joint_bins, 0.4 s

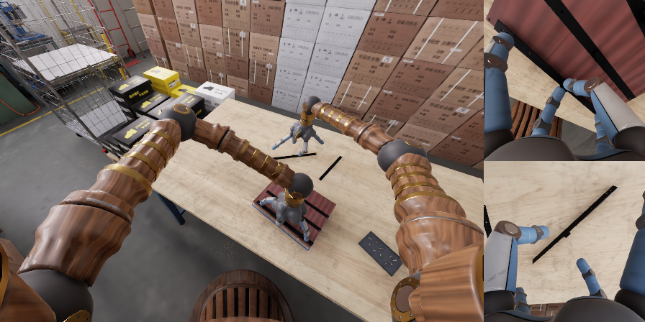R joints 37 74 -90 62 75 -82 18, 836 -328 90, 0 0 -100, 99 15 0, 80, tips 0 -50 179, 146 0 157, 0 50 179, -147 0 157. L joints -2 85 -113 108 77 -70 -108, 409 -183 75, 0 1 -100, 74 -67 0, 2, tips 0 11 178, 116 0 177, 0 -11 180, -115 0 177. Torso joints 353. Base. Head 0 50. Camera 115 -3 833, 64 0 -77, 0 -100 0

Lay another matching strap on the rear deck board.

128 128 128 128 128 128 128 104 128 128 128 128 128 128 128 128 128 128 128 128 128 126 126 127 126 129 128 0 128 128 128 128 128 128 128 128 128 128 128 128 128 128 128 128 128 128
